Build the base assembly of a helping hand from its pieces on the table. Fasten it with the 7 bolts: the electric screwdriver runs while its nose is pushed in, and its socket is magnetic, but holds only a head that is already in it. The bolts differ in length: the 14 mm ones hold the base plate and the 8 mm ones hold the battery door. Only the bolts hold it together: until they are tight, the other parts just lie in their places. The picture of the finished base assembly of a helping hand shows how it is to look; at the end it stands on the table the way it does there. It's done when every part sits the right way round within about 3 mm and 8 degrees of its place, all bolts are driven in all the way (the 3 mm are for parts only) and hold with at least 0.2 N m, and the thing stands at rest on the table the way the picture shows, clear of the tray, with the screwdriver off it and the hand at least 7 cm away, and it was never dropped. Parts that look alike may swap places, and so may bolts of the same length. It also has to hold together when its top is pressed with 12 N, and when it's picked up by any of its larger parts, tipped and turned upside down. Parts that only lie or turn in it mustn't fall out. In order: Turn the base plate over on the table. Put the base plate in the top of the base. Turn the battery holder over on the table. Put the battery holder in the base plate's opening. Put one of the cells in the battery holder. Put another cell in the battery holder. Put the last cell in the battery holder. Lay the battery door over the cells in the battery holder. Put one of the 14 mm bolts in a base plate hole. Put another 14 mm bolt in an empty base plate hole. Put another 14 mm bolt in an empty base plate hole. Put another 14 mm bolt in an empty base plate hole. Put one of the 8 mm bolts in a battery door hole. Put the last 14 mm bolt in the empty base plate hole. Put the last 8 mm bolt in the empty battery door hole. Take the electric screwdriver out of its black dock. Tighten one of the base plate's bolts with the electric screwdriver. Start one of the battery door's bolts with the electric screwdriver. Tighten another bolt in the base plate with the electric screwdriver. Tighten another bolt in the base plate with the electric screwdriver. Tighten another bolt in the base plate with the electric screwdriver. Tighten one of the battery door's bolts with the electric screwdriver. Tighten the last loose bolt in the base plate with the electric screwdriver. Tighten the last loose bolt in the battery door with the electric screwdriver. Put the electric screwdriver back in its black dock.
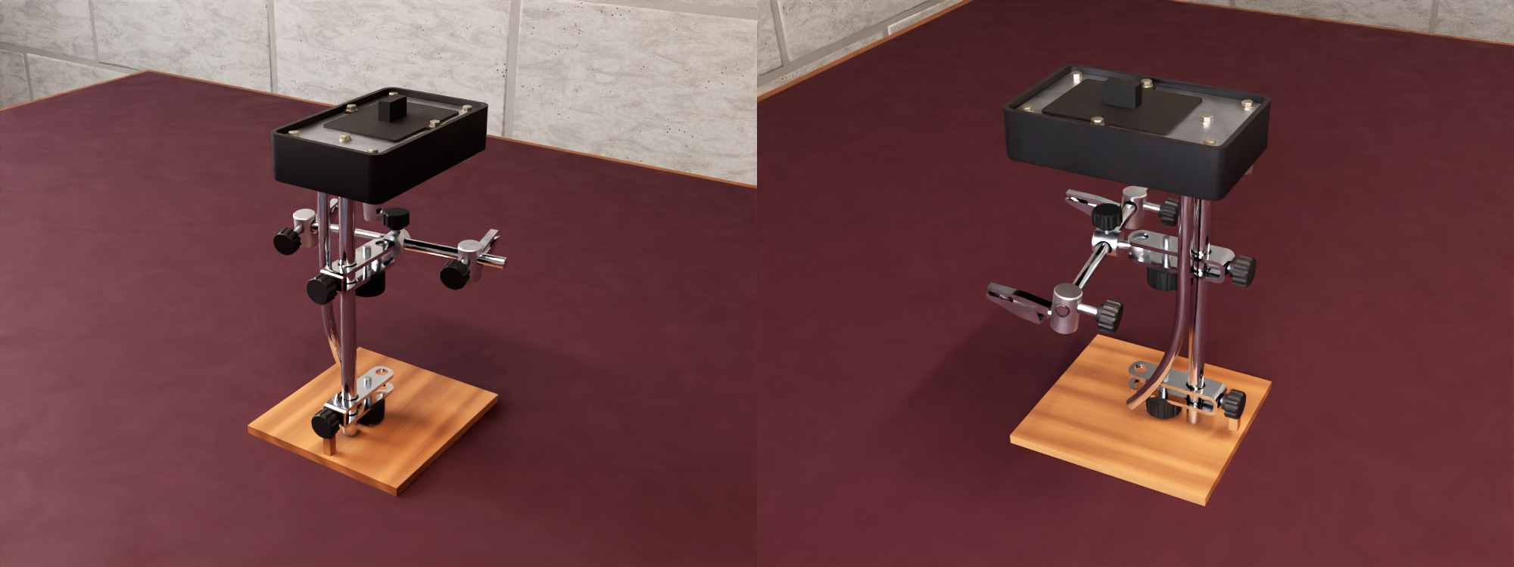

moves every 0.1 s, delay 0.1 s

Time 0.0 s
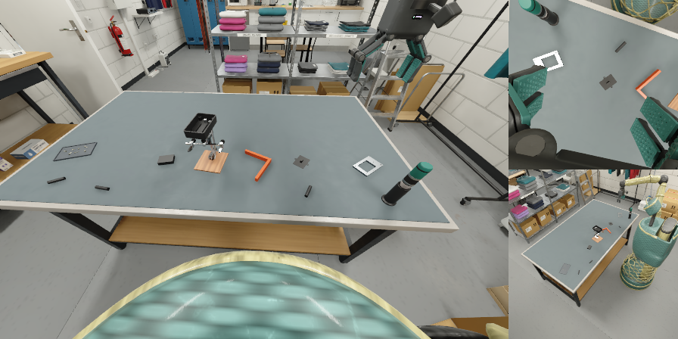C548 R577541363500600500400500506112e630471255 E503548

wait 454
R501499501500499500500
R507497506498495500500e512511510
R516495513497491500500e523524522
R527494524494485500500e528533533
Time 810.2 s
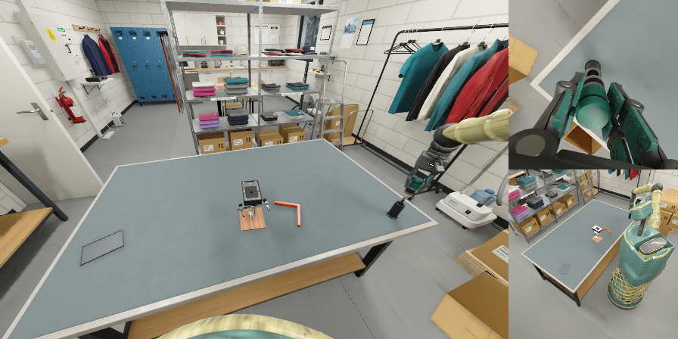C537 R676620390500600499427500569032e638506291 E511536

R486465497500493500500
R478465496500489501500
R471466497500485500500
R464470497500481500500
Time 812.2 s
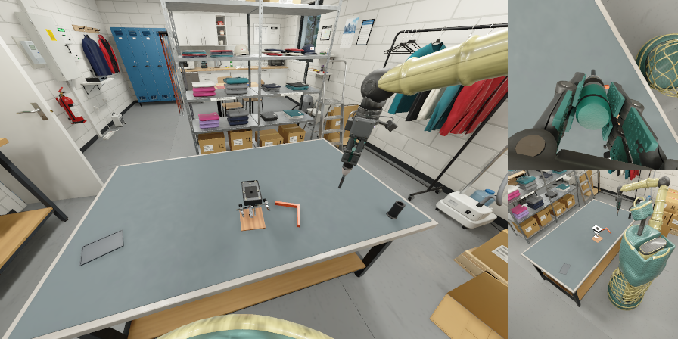C537 R585581379501600500444501417032e625483273 E511536

R452490493500473501500
R453490492500473501500
R453490493500473501500
R452490496500473501500
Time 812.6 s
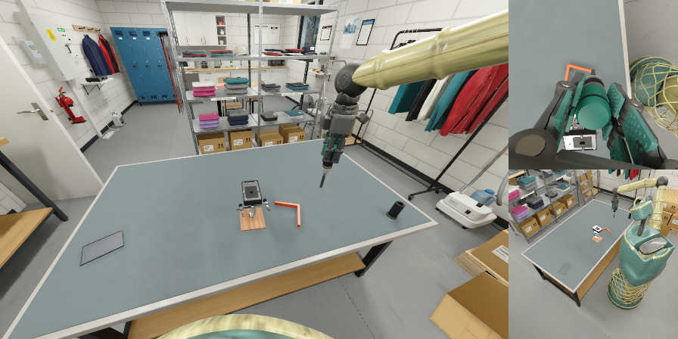C537 R564577376501600500483501401032e622482277 E511536

R452490497500473500500e489503517
R450490496500473500500
R448492496500473501500
R448496495500473501500
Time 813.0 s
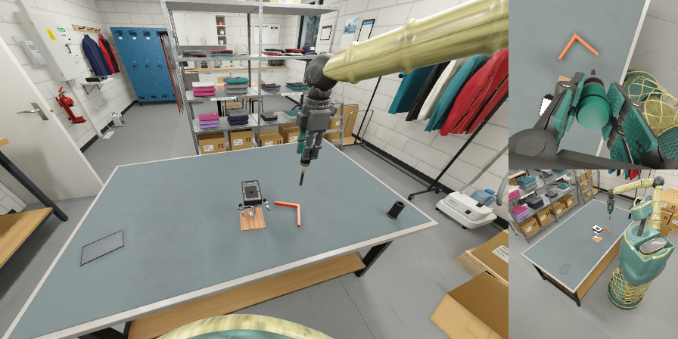C537 R543573374501600501524501403032e617483283 E511536

R450501494499473500500
R450505494499473500500e483508525
R449509494500473501500
R453513495500475501500
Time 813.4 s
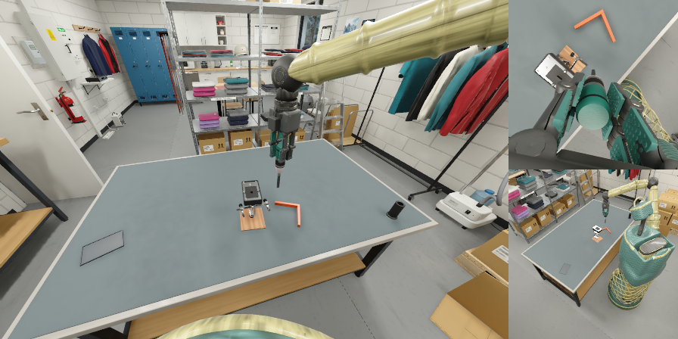C537 R520574372501600501562500421032e608484293 E511536

R458516494500477501500
R473519496500484501500
R489520499500493501500
R498514500
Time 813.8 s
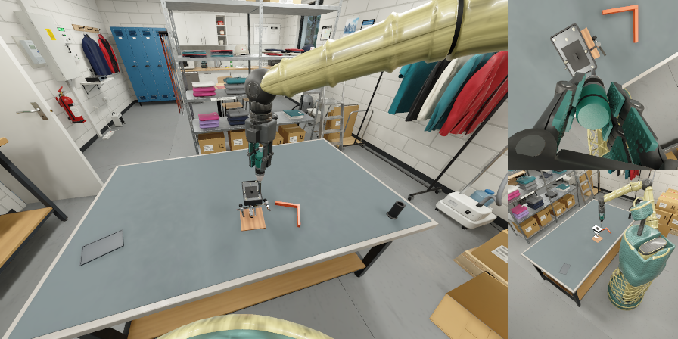C537 R505582370500600501582500443032e600488303 E511536

hold
hold
hold
hold
